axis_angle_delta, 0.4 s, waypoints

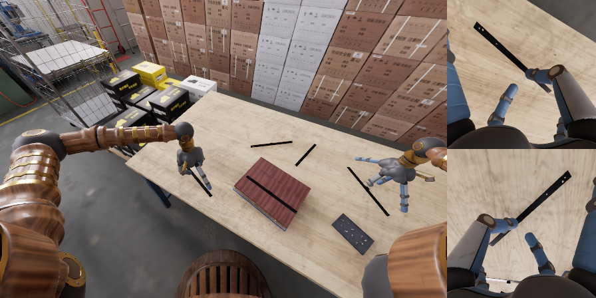R 511 -787 72, 0 0 -100, -20 98 0, 27, tips 0 -23 178, 146 0 157, 0 24 179, -146 0 157. L 582 159 90, 0 0 -100, -64 77 0, 28, tips 0 24 179, 145 0 158, 0 -24 179, -146 0 157. Base. Head 0 50. Camera 112 -3 828, 64 0 -77, 0 -100 0

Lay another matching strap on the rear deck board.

right position: 0.2 0.2 -5.5; rotation: -0.97 -0.14 0.21 0.1; gripper: 2.7; thumb: 0.0 0.1 0.0; index: 0.0 0.0 0.0; middle: 0.0 0.0 0.0; ring: 0.0 0.0 0.0
left position: 0.0 0.0 0.0; gripper: 2.8; thumb: 0.0 0.0 0.0; index: 0.0 0.0 0.0; middle: 0.0 0.0 0.0; ring: 0.0 0.0 0.0
base: 0.0 0.0 0.0
head: -0.2 0.1
